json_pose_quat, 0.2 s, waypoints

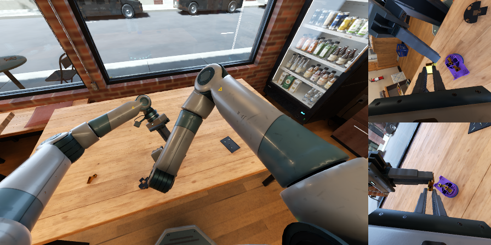R 511 29 174, 77 -5 -64, -59 -42 -69, 16. L 539 -7 187, -50 -50 -71, 37 61 -70, 17. Base. Camera 136 -9 778, 68 -9 -73, -13 -99 0
{"right": {"position": [0.511, 0.029, 0.174], "rotation": [0.211, -0.758, 0.495, -0.369], "gripper": 0.016}, "left": {"position": [0.539, -0.007, 0.187], "rotation": [0.175, -0.279, -0.881, 0.340], "gripper": 0.017}, "base": [0.000, 0.000, 0.000]}

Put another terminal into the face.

{"right": {"rotation": [0.210, -0.758, 0.494, -0.370], "gripper": 0.000}, "left": {"rotation": [0.175, -0.278, -0.882, 0.339], "gripper": 0.028}}
